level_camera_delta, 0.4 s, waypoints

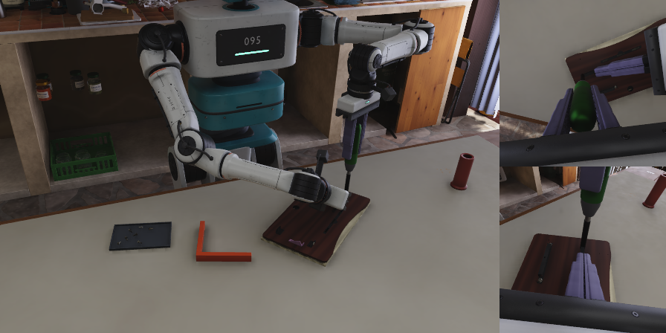R 259 731 1048, 47 57 67, 82 0 -58, 0. L 286 610 1093, 0 100 0, -71 0 -71, 32. Base. Camera 774, 1 52 85, 100 -2 0

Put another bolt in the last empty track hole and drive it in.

R499502500500500501505 L500498500500500500468 B500500500
